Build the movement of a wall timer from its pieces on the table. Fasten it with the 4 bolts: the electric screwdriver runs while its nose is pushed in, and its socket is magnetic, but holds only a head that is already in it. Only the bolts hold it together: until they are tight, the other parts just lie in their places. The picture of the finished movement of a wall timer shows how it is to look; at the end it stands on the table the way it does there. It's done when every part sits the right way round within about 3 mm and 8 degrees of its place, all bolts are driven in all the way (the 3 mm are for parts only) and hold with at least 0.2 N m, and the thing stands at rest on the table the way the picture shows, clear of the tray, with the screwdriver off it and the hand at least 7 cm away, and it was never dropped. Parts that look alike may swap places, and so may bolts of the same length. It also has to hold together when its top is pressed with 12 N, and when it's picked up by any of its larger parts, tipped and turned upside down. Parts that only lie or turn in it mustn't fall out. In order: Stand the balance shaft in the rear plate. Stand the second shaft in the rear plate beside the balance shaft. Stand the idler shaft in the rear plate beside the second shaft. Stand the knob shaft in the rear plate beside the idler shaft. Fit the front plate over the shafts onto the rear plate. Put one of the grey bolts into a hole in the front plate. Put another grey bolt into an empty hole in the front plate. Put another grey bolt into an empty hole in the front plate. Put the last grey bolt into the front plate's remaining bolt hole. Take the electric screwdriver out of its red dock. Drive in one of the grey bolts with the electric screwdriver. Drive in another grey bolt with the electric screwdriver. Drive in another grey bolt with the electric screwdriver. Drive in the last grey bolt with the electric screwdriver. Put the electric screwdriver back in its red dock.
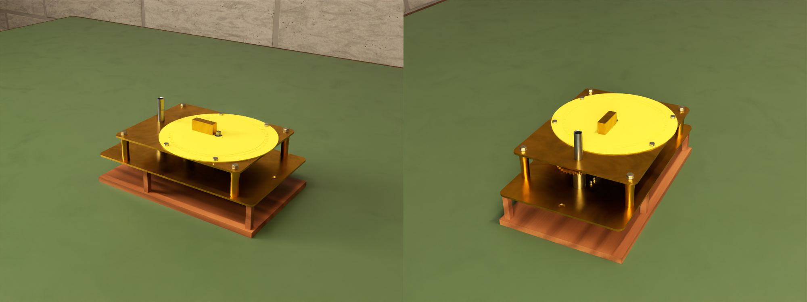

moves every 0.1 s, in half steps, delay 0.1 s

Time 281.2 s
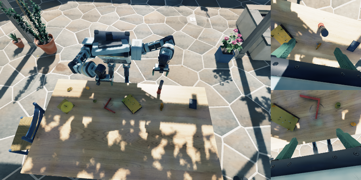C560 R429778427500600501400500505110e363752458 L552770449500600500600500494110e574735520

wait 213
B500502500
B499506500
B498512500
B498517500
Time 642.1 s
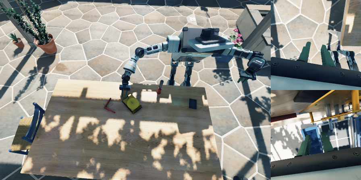C560 R468830421494524403600498494030e508784534 L747789443499599486404503527030e792766505

R500486500
R498474501
R499466503
R501466502
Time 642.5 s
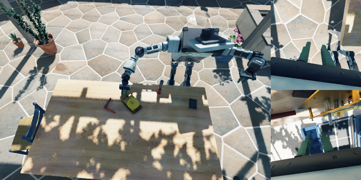C560 R467826421494524403600499494030e507781536 L747789443499599486404503527030e792766505

R502480499
hold
hold
hold
hold
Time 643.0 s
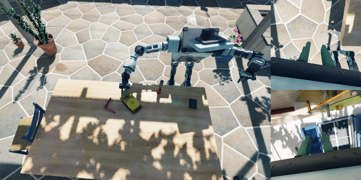C560 R468823421494524403600498494030e507779537 L747789443499599486404503527030e792766505

B500504500
B500511499
B501520498
B501526498
B501530498
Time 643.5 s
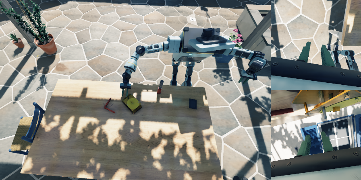C560 R473823421494524403600498494030e514779537 L752789442500599486404504528030e799766503

R500498500 B501532498
B501531498
B501527498
B501522499
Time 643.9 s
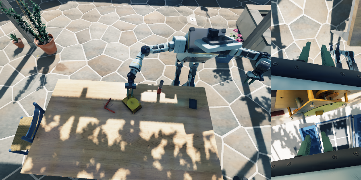C560 R486823421493524403600499493030e527779536 L765789440499599486404503528030e812766502

B500516499
B500508499
hold
hold
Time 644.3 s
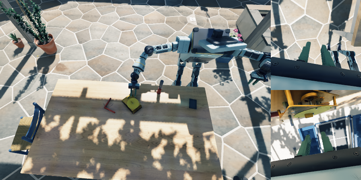C560 R491822421493524403600499493030e532779536 L771789439499599486404503529030e816766501

hold
hold
hold
hold
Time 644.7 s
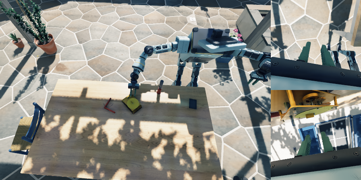C560 R490823421493524403600498493030e532779536 L770789439499599486404503529030e816766501

hold
hold
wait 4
R500500500500500500496
R506494499503500498500
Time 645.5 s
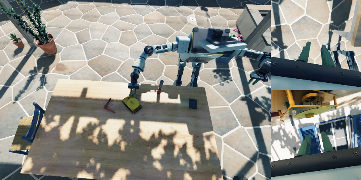C560 R490823421493524403600498493026e532779536 L770789439499599486404503529030e816766501

R512486498507500496500
R515478498511502496500
R516480500513502495500
R517478502513502495500
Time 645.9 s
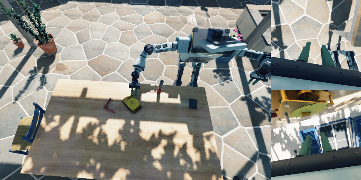C560 R494819421493531405600496492026e531775538 L770789439499599486404503529030e816766501

R519480501513502495500
R518480499510500494500
R520484498510500494500
R520486498513502495500
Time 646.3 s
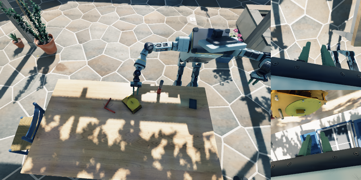C560 R498815421494539408599493491026e531771540 L770789439499599486404503529030e816766501

R519486496513502495500
R517486497512502493500
R517486497512502493500
R517488497513504495500
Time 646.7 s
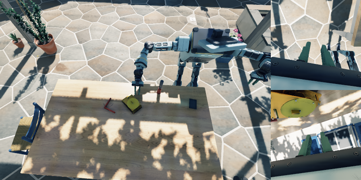C560 R502812420495548412599490489026e531770541 L770789439499599486404503529030e816766501

R529482498518504492500
R543474499527506487500
R555468499533510486500
R563468497538512485500
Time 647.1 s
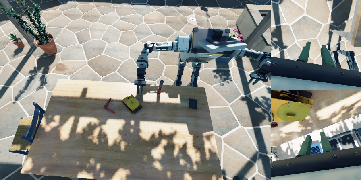C560 R511807420496564423597484482026e531770538 L770789439499599486404503529030e816766501

R570468494538514483500
R579468494538516483500
R588466496539518484500e513510421
R591464494538520485500
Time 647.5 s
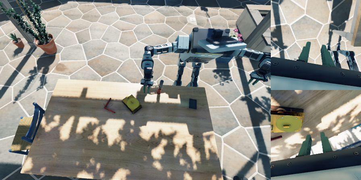C560 R528800419498583445592481467026e533774525 L770789439499599486404504529030e816766501

R591464494535520485500
R588474493531520485500
R586482493525520488500e527490430
R589488491522520490500
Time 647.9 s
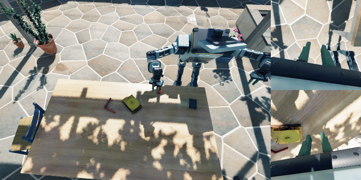C560 R546793418499594465584482449026e538773508 L770789439499599486404503529030e816766501

R594490491520522491500
R596496491517524493500
R594496491514524492500
R588502489509522492500e528486456
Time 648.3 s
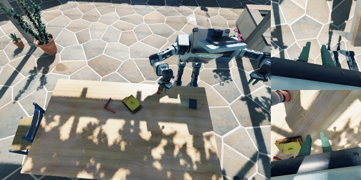C560 R567792417500597478573485433026e545773495 L770789439499599486404503529030e816766501

R587510487506522494500
R590516488506522494500e526488465
R593522489504522495500 Le501498502
R586520490502522495500
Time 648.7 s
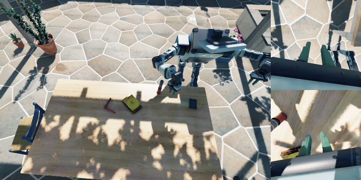C560 R586795415500598482560486421026e551770487 L770789439499599486404503529030e816766500

R585520491502522495500
R587530492502522495500
R592534487500522496500
R589540486500522496500
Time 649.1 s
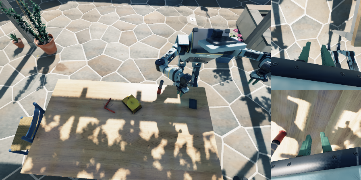C560 R605801413500599483546485412026e560772479 L770789439499599486404503529030e816766501

R584542487502522495500
R576544491502520496500
R572546493502518496500
R571552492502518496500
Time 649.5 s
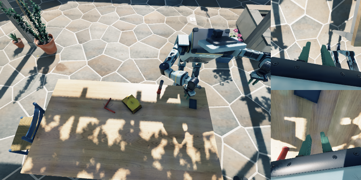C560 R622810411500599485531486406026e570777472 L770789439499599486404503529030e816766501

R572556489505518497500
R570558490505518497500
R569558493507518496500
R567560496508518498500
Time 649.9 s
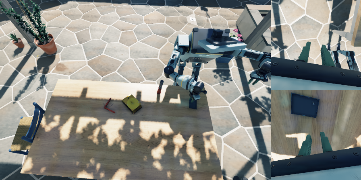C560 R637822409501599490518490402026e582783467 L770789439499599486404503529030e816766501

R566564499508518498500
R563568497508516498500
R557572495510514497500
R547572494508512498500
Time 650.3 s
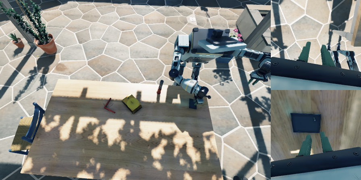C560 R651837409501600497505497400026e595790464 L770789439499599486404503529030e816766501

R534566495506508499500
R519550496504504500500
R511536499
R504522500500502500500
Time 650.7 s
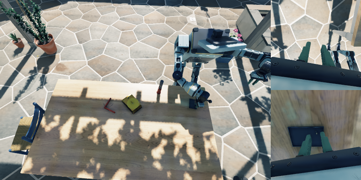C560 R656848408501600501501501400026e602794464 L770789439499599486404503529030e816766501

R501514502
R500504500
hold
hold
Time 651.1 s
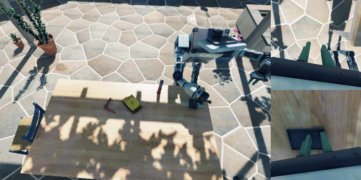C560 R656850408501600501500501400026e602795464 L770789439499599486404503529030e816766501

hold
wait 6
R499502498500500500487
R496506498500502500500
R496510498500504500500
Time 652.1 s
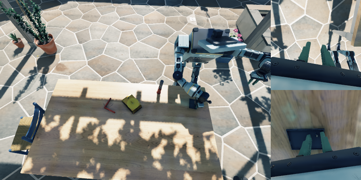C560 R656850408501600500500500400013e602795464 L770789439499599486404503529030e816766501

R495512498500506500500
R495510498500506500500
hold
hold
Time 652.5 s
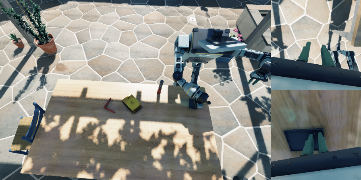C560 R655852407501600500496500400013e602796464 L770789439499599486404503529030e816766501

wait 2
R500502500
R501504502
R501506502
R501508502
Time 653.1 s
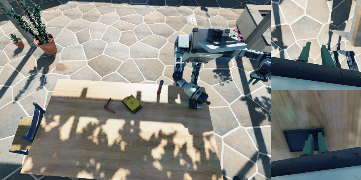C560 R655853408501600500496500400013e602796464 L770789439499599486404503529030e816766501

R501508502
hold
R502502499
R502502499
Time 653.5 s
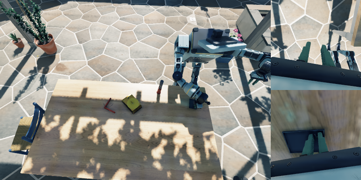C560 R655854408501600500496500400013e602797465 L770789439499599486404503529030e816766501

R500502500
R498502501
hold
R500502500
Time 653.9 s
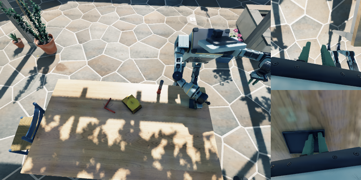C560 R655855408501600500496500400013e602797465 L770789439499599486404503529030e816766501

hold
R500500500
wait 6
R500500500500500500487
hold
hold
hold
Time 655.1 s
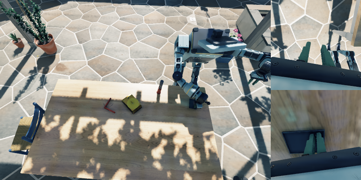C560 R655855408501600500496500400006e602797465 L770789439499599486404503529030e816766501

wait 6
R500496500
R500492500
R498488501
R497490506
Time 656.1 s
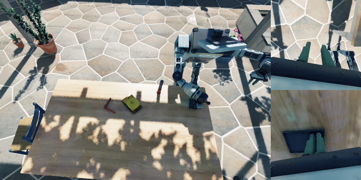C560 R655854408501600500496500400006e602797465 L770789439499599486404503529030e816766501

R496494509
R497500511
R498506508
R498510504
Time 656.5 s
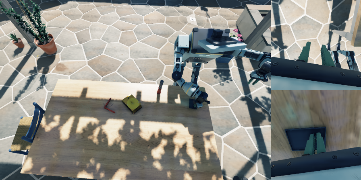C560 R654853410501600500496500400006e600797465 L770789439499599486404503529030e816766501

R500510500
R501506497
R502504499
hold
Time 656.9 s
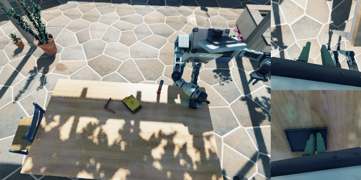C560 R654854410501600500496501400006e600798465 L770789439499599486404503529030e816766501

hold
hold
R500500500500500500515
R500500500500500500508
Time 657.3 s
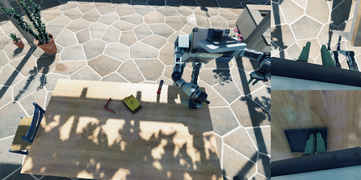C560 R654855410501600500496500400013e600798465 L770789439499599486404503529030e816766501

hold
hold
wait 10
R500496500
R499490498
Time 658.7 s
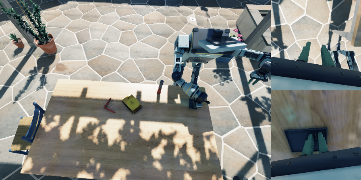C560 R654855410501600500496500400014e600798465 L770789439499599486404503529030e816766501

R499482498500498500500
R498478501500492500500
R496480500500480500512
R491488496500464500500
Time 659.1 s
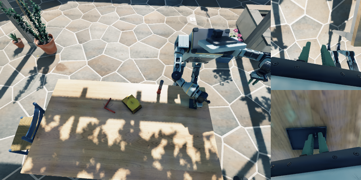C560 R654851410501600500501500400016e599796465 L770789439499599486404503529030e816766501

R489496497500458500500
R490500499500464500500
R496502500500478500500
hold
